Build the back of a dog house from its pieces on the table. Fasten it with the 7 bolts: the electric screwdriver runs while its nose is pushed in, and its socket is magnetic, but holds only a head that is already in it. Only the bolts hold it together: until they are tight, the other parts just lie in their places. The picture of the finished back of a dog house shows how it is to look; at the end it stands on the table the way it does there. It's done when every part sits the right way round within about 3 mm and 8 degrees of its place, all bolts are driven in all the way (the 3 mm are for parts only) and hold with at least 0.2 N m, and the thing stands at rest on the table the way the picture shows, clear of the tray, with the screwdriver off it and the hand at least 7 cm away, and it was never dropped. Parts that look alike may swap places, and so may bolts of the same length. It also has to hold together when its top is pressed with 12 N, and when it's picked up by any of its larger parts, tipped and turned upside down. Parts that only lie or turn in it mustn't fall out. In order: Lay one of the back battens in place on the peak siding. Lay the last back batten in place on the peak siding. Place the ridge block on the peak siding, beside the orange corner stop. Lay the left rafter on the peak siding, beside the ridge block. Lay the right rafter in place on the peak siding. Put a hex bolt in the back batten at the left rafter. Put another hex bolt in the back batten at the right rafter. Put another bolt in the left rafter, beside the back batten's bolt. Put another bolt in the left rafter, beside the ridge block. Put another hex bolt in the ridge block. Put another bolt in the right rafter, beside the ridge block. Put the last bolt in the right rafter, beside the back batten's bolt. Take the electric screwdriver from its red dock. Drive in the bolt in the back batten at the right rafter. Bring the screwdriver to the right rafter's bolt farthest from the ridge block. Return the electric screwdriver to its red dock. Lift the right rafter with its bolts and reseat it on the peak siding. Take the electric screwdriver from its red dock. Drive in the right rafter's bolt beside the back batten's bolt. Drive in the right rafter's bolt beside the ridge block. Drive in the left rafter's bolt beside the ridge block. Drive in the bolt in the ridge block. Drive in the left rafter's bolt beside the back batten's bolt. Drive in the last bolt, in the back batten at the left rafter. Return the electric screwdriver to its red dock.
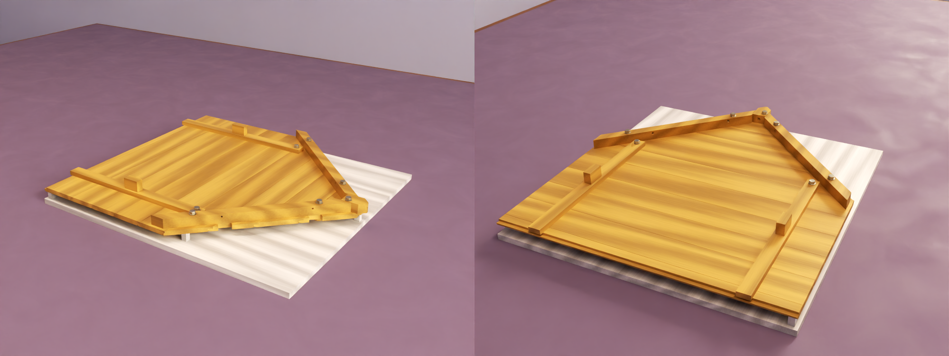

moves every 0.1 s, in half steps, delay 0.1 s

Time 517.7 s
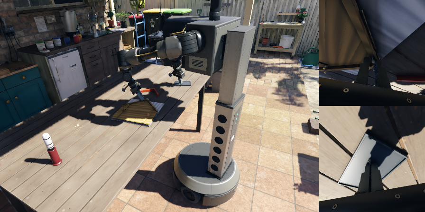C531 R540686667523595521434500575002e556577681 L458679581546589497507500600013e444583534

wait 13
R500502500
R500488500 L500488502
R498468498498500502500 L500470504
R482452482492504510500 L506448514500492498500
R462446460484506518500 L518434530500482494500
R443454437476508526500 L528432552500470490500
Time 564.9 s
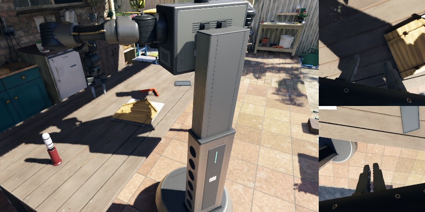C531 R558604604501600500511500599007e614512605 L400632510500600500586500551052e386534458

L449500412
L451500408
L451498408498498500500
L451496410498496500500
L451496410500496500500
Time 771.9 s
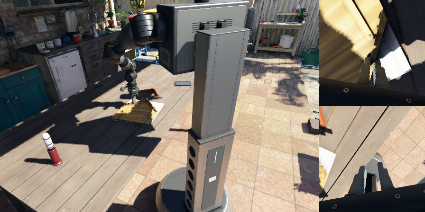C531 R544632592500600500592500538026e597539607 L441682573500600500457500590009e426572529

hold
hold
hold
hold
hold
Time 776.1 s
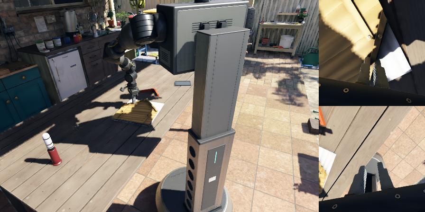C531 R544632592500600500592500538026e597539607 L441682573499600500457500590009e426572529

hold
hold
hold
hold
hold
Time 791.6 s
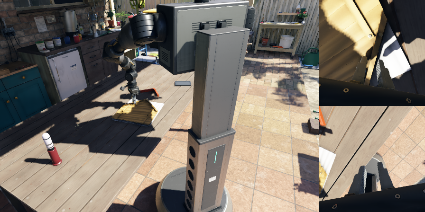C531 R544632592500600500592500538026e597539607 L441680572499600499457500590022e425570529

L463456432e426462445
L455470420500500498530
L451476416
L449474416
L447472416500500500500
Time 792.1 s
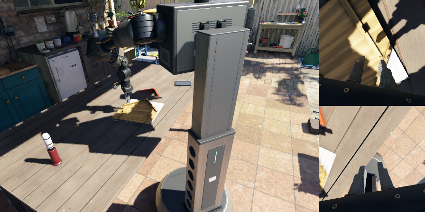C531 R543632592500600500592500538026e597539607 L432669555500600500457500590038e407562514

L449472414e447466420
L449472414
L447476416
L447478416
L449478416
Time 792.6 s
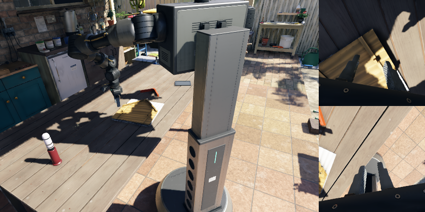C531 R544632592500600500592500538026e597539607 L418662533500600500457500590052e393554492

L449476418
L447476420
L447474418
L447472412
L447470410
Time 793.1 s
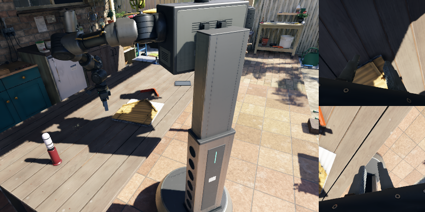C531 R544632592500600500592500538026e597539607 L404656512500600500457500590052e387547468

L449472410
L449474412
L449476414
L449476414
L449474412500500498500
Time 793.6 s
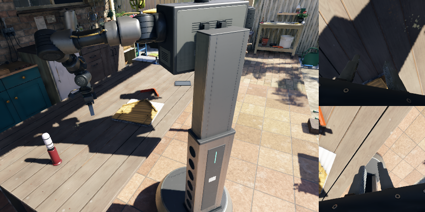C531 R544632592500600500592500538026e597539607 L390649488500600500457500590052e388539442

L447472410
L443472409500500500500
L445474412e529484432
L451474414
L453474414
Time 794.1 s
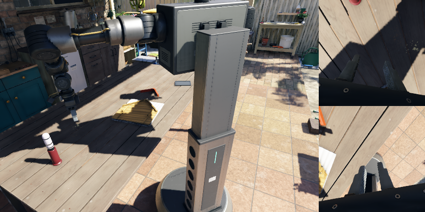C531 R544632592500600500592500538026e597540607 L376642465501600500457500590052e394533422

L451474414e526488454
L447476414
L445476414
L447474418
L451476424
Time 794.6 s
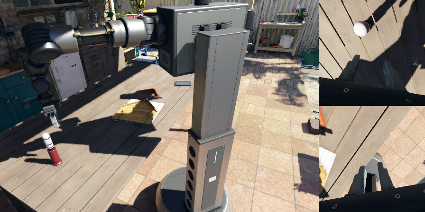C531 R544631592500600500592500538026e597540607 L362635443501600500457500590052e401529411

L465492444
L480512468
L492516488
L498508498
hold
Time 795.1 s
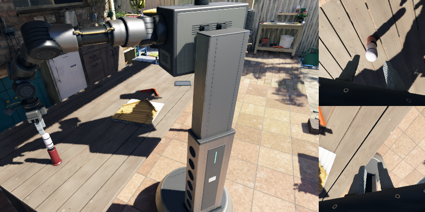C531 R544632592500600500592500538026e597540607 L354634430501600500457500590052e401528411

hold
hold
hold
hold
hold
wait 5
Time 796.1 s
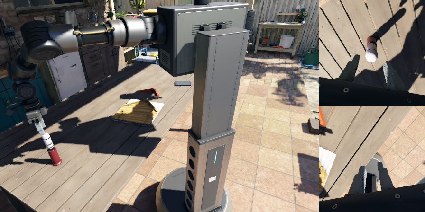C531 R544632592500600500592500538026e597540607 L354635430501600500457500590052e401529411

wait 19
L500502500
L500514500
L502528500
L502544500
L502556500
L502562500
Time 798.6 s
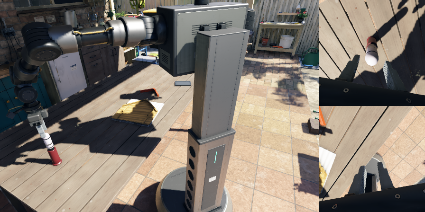C531 R544632592500600500592500538026e597540607 L355640430501600500457500590052e399530414

L500562500
L500554502
L500542502
L500530502
L500520500
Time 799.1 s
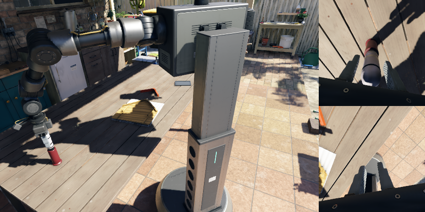C531 R543632592500600500592500538026e597540607 L354655431501600500457500590052e394536423

L500510500
hold
hold
L502498500500500500460
L502500500500500500460
L500500500500500500460
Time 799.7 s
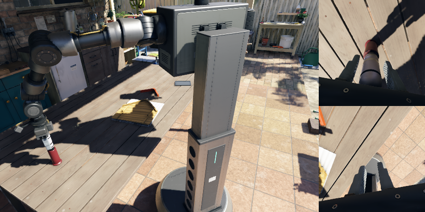C531 R544632592500600500592500538026e597540607 L354658431501600500457500590052e393538425

L500500500500500500460
L498498502500500500468
hold
hold
hold
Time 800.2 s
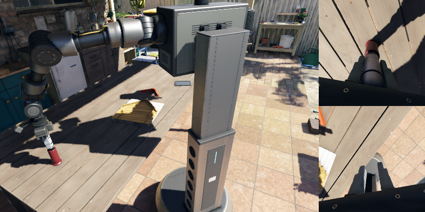C531 R543632592500600500592500538026e597540607 L355658430501600500457501590032e393538425

L500500502502500502500
hold
hold
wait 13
L498498502
L500484502
